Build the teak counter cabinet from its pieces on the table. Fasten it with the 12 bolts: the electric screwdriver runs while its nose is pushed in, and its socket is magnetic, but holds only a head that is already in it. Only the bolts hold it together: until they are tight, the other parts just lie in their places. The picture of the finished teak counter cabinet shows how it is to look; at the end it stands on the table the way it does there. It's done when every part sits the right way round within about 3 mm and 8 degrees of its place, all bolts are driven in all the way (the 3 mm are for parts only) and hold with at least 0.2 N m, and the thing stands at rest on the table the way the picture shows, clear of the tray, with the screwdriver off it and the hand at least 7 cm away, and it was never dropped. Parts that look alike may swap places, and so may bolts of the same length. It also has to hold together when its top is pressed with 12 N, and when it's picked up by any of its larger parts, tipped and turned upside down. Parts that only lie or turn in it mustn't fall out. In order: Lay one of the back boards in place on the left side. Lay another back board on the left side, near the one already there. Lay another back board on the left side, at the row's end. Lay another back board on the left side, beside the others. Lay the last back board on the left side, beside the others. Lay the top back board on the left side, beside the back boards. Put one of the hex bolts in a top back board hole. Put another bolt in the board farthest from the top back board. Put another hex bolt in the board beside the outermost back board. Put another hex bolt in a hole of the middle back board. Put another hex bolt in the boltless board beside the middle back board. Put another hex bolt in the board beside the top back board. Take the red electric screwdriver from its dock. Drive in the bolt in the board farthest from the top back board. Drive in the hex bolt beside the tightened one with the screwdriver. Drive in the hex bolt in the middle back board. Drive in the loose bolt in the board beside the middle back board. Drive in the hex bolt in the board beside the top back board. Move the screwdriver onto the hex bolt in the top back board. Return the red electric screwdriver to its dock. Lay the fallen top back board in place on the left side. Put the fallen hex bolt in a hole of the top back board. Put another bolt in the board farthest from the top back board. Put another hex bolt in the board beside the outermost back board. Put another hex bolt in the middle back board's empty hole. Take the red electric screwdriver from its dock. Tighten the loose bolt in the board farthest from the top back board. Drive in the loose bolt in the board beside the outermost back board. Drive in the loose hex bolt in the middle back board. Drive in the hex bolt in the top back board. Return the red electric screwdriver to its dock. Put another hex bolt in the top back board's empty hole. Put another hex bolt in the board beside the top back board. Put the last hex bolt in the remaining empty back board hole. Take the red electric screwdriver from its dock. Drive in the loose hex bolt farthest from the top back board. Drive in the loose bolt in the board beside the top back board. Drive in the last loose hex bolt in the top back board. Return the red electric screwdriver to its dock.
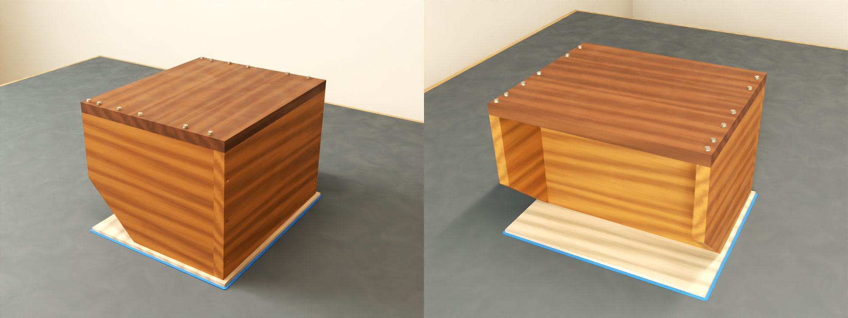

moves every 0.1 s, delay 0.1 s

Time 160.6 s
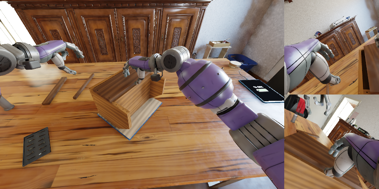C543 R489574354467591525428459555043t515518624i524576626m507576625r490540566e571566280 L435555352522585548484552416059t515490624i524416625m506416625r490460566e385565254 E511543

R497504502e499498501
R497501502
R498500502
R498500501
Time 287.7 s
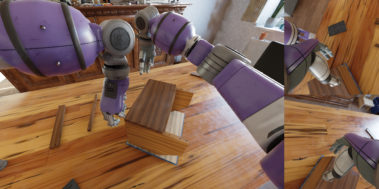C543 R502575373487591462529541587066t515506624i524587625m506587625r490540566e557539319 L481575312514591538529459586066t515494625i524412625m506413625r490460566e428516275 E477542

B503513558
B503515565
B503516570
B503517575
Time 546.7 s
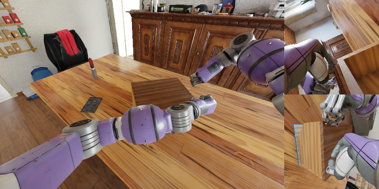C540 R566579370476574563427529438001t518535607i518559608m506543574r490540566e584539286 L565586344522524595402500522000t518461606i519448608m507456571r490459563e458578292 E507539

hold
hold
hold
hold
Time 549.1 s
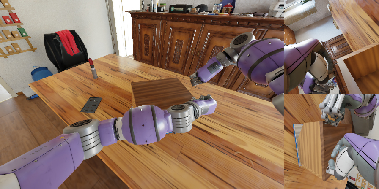C540 R566579370476574563427529438001t518535607i518559608m506543574r490540566e584539286 L565586344522524595402500522000t518461606i519448608m507456571r490459563e459578292 E507539

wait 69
L501500501
hold
hold
hold
hold
L500500501
hold
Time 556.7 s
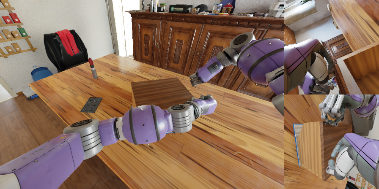C540 R566579370476574563427529438001t518535607i518559608m506543574r490540566e584539286 L565586344522524595402500522000t518461606i519448608m507456571r490459563e459578292 E507539

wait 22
L500501499
L499503499
L500502500
hold
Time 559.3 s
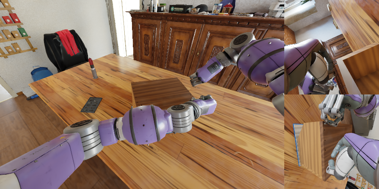C540 R566579370476574563427529438001t518535607i518559608m506543574r490540566e584539286 L565587344522524595402500522000t518461606i519448608m507456571r490459563e459579292 E507539

hold
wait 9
L500501500
L500502500t500501500i500499500
Li500498500
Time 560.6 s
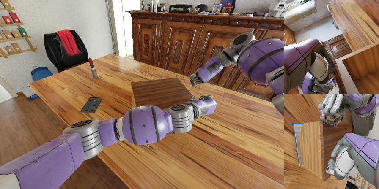C540 R566579370476574563427529438001t518535607i518559608m506543574r490540566e584539286 L565587345521524595402500522000t517461606i519448608m507456572r490459563e459579292 E507539

Lt500504500i499494500m500500501r500500501
Li499494500r500500502
Lm500500502
hold
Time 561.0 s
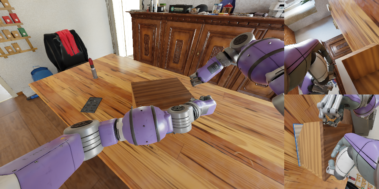C540 R566579370476574563427529438001t518535607i518559608m506543574r490540566e584539286 L565588345521524595402500522000t517464606i518442608m507456573r490460565e459579292 E507539

Lr500500501
hold
hold
L499500499
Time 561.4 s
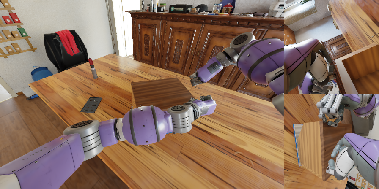C540 R566579370476574563427529438001t518535607i518559608m506543574r490540566e584539286 L565588345522524595402500522002t517465606i518441608m507456574r490460566e459579292 E507539

L499500497
L499499495
L498499494
L498497494
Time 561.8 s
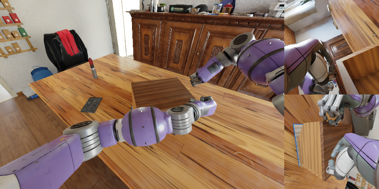C540 R566579370476574563427529438001t518535607i518559608m506543574r490540566e584539286 L565587343522524595402500522002t517465606i518441608m507456574r490460566e459579291 E507539

L499495495
L499490496
L500484497
L500479499
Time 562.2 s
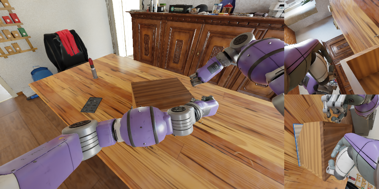C540 R566579370476574563427529438001t518535607i518559608m506543574r490540566e584539286 L565584341522524595402500522002t517465606i518441608m507456574r490460566e458579292 E507539

L500477500
L500479500
L500482500
L500489500e500490506
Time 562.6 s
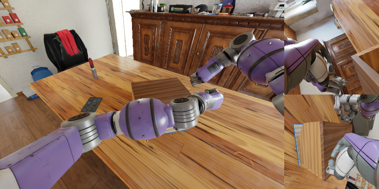C540 R566579370476574563427529438001t518535607i518559608m506543574r490540566e584539286 L565575340522524595402500522002t517465606i518441608m507456574r490460566e458574295 E507539

hold
hold
L500500500
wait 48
Le498491505
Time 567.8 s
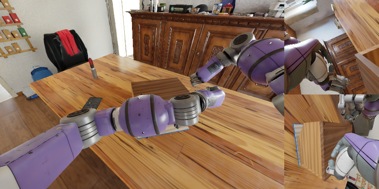C540 R566579370476574563427529438001t518535607i518559608m506543574r490540566e584539286 L564573340522524595402500522002t517465606i518441608m507456574r490460566e458572296 E507539

Le497481510
Le497476511
Le497475510
hold
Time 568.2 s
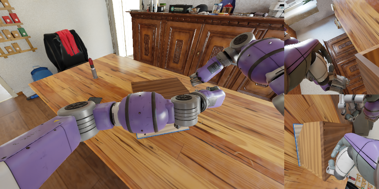C540 R566579370476574563427529438001t518535607i518559608m506543574r490540566e584539286 L565573340522524595402500522002t517465606i518441608m507456574r490460566e457565299 E507539

L500500501
hold
hold
hold
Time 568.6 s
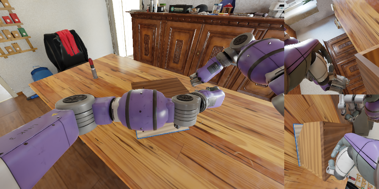C540 R566579370476574563427529438001t518535607i518559608m506543574r490540566e584539286 L565573341522524595402500522002t517465606i518441608m507456574r490460566e457562301 E507539

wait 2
B503502496
B510506485
B519511471
B529516457
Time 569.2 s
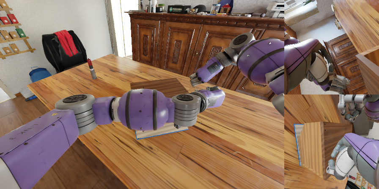C540 R566579370476574563427529438001t518535607i518559608m506543574r490540566e583539287 L565573341522523595402500522002t517465606i518441608m507456574r490460566e457562302 E507539

B537520446
B542523437
B546525432
B549526428
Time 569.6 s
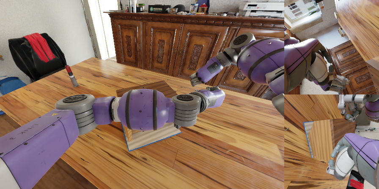C540 R566579370476574563427529438001t518535607i518559608m506543574r490540566e584539286 L565573341522524595402500522002t517465606i518441608m507456574r490460566e457562301 E507539

B549526428
B546524433
B542522438
B534518449
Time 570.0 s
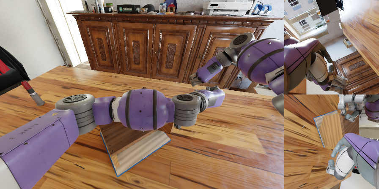C540 R566579370476574563427529438001t518535607i518559608m506543574r490540566e584539286 L565573341522524595402500522002t517465606i518441608m507456574r490460566e457562301 E507539

B526515460
B517510473
B507504488
hold
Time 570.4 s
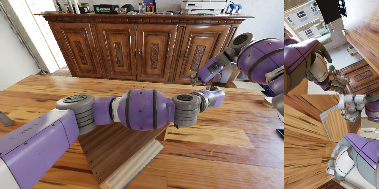C540 R566579370476574563427529438001t518535607i518559608m506543574r490540566e584539286 L565573341522524595402500522002t517465606i518441608m507456574r490460566e457562300 E507539

hold
hold
hold
hold
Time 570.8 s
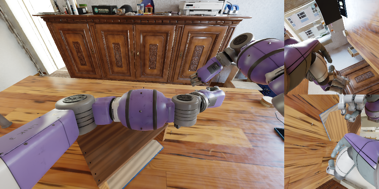C540 R566579370476574563427529438001t518535607i518559608m506543574r490540566e584539287 L565573341522524595402500522002t517465606i518441608m507456574r490460566e457562301 E507539

hold
hold
hold
hold
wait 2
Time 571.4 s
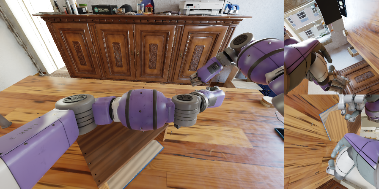C540 R566579370476574563427529438001t518535607i518559608m506543574r490540566e584539286 L565573341522524595402500522002t517465606i518441608m507456574r490460566e457562301 E507539

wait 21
L497497501498498498500
L493493503495496496500
L485488506491493493500
L478481508487489489500
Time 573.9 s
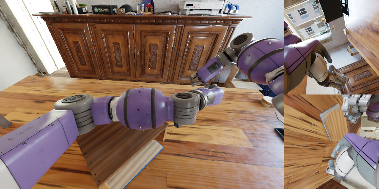C540 R566579370476574563427529438001t518535607i518559608m506543574r490540566e584539286 L562571342519528594402506518002t517465606i518441608m507456574r490460566e456562301 E507539

L474479510485487486500
L473478511484486486500
L470478511483486485500
L468479511484485484500e487499500
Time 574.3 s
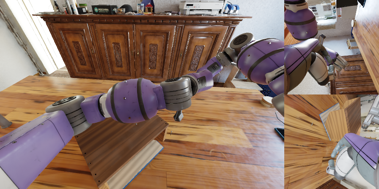C540 R566579370476574563427529438001t518535607i518559608m506543574r490540566e584539286 L550562346509547588404527495002t517465606i518441608m507456574r490460566e451563301 E507539

R498503499499503501500 L467481511485485485500
R496506496497507502500 L465480511485485485500
R494513493495512503500 L463482510485486484500
R491519490493518505500 L461483510486485484500
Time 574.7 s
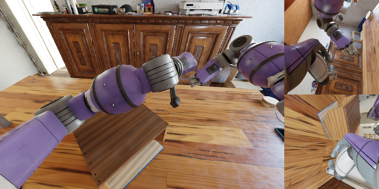C540 R565581369479575562422525443001t518535607i518559608m506543574r490540566e586541285 L535555350504565576417544466002t517465606i518441608m507456574r490460566e445563300 E507539

R488524487491522507500 L458485509486485484500
R488526486490523509500 L455487508486485484500
R488527486489522509500 L453490507488485485500
R487529486487521508500e511515486 L451492506489486486500e475502493
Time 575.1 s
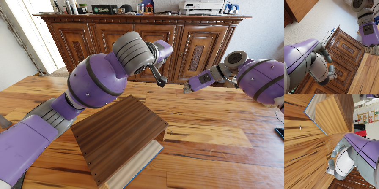C540 R560592363490582556405510469001t518535607i518559608m506543574r490540566e596551276 L516549353507579561440552439002t517465606i518441608m507456574r490460566e438565298 E507539

R487531486486520508500 L450495505490487487500
R487532486486519509500 L449498504491487488500
R487533486484518509500 L449501503492488489500
R487534486483517508500 L450502502494490491500
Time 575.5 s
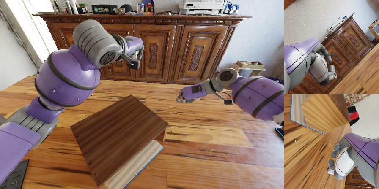C540 R555606356494592539400494499001t518535607i518559608m506543574r490540566e599557271 L494547355513585551465552422002t517465606i518441608m507456574r490460566e426567294 E507539

R487537485482515507500e494512499 L450505501495491492500e467503479
R487539484480514506500 L450508500496492493500
R487539485479513505500 L451510499497493494500
R486539485478510503500 L453512498498494495500
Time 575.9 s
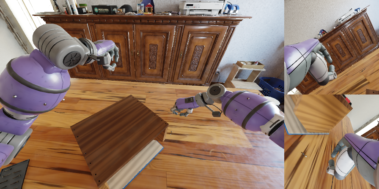C540 R549623349491599512404488525001t518535607i518559608m506543574r490540566e597564271 L472550355517587547481549415002t517465606i518441608m507456574r490460566e411570284 E507539

R488537487479508502500 L452514497499495496500
R490530489483506501500 L451516496499496497500
R494519493489503500500 L453517496500498499500
R497508497495501499500 L455518495501499499500
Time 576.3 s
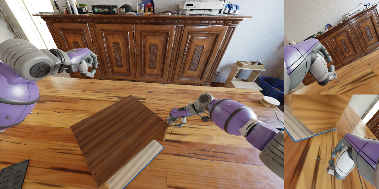C540 R544637342488598485408494538001t518535607i518559608m506543574r490540566e587570275 L451557353519587546490549413002t517465606i518441608m507456574r490460566e397571269 E507539

R499502499 L455520494502499500500
R500500500500500500500 L456519494502500500500
L465516495502500501500
L477512497
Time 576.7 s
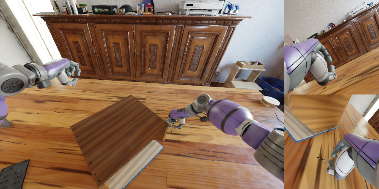C540 R544639342488598482408496539001t518535607i518559608m506543574r490540566e585570276 L431565351519585549490551415002t517465606i518441608m507456574r490460566e386570250 E507539

L487507499
L496502500500500500500
hold
hold
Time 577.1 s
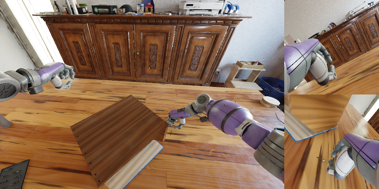C540 R543639342488598482408495539001t518535607i518559608m506543574r490540566e585570276 L427567350518585550490552415002t517465606i518441608m507456574r490460566e384570245 E507539

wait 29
R499501499
R498503496
R497505492
R497507488
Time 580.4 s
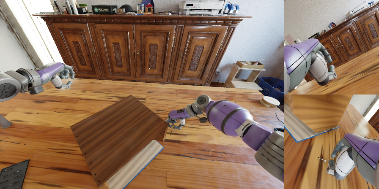C540 R543639341488598483408495538001t518535607i518559608m506543574r490540566e585571275 L427567350518585550490552415002t517465606i518441608m507456574r490460566e385570245 E507539

R496508487e511502492
R496508491
R498507495
R499506497
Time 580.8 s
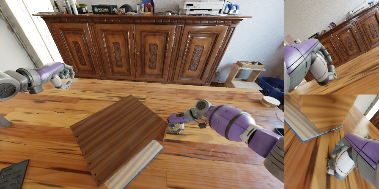C540 R541642336488598483408496539001t518535607i518559608m506543574r490540566e589571272 L427567350518585550490552415002t517465606i518441608m507456574r490460566e384570245 E507539

R500505499
R500504500
R500504500
L500501500
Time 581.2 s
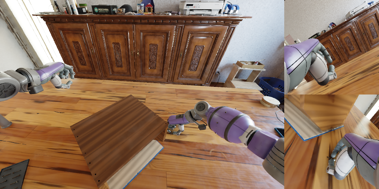C540 R541644336488598483408495539001t518535606i518559608m506543574r490540566e588572272 L427567350518585550490552415002t517465606i518441608m507456574r490460566e384570245 E507539

Rt499499501
R499503500t498499501
hold
Rt498499502
Rt498502501i500497500
Rt499504501i501495500
hold
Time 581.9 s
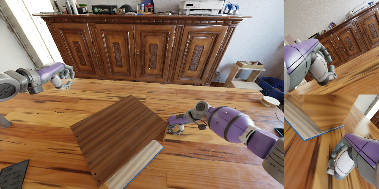C540 R541644336488598483408496539001t518535606i518558608m506543574r490540566e588573272 L427567350518585550490552415002t517465606i518441608m507456574r490460566e384570245 E507539

Ri500495500
Ri500496500
hold
Rt499500501i500499500
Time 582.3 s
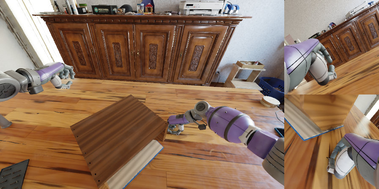C540 R541644336488598483408496539000t518538606i519553608m506543574r490540566e588572272 L427567350518585550490552415002t517465606i518441608m507456574r490460566e384570245 E507539

Rt499500499i500498498m500500499r500500499
Rt500501499m500500497r500500497
Ri501497498
Ri500498500m500500497r500500497
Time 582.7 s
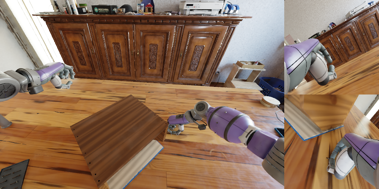C540 R541644336488598483408495539000t518538605i519551607m506543572r490541564e588573272 L427567350518585550490552415002t517465606i518441608m507456574r490460566e384570245 E507539

R499501499i500499500m500500497r500500497
R500499499r500501498
R500494500t500501500
R500489500
